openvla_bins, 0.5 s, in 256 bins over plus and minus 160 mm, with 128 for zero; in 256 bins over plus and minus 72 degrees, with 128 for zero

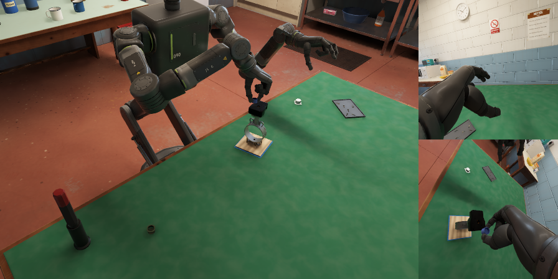R 163 -146 1106, -5 85 52, 91 -17 37, 6, tips 15 32 124, 15 63 125, 6 43 69, -10 41 61, -21 40 55. L 445 -308 1225, 28 94 -19, -76 34 56, 80, tips 15 1 124, 24 -94 125, 6 -94 125, -10 -40 66, -21 -39 60. Base. Camera 835, 0 -77 -64

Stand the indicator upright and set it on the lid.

142 133 151 140 137 128 0 128 128 128 128 128 128 128 128 128 128 128 128 128 128 128 128 128 128 128 128 128 213 128 128 128 128 128 128 128 128 128 128 128 128 128 128 128 128 128 128
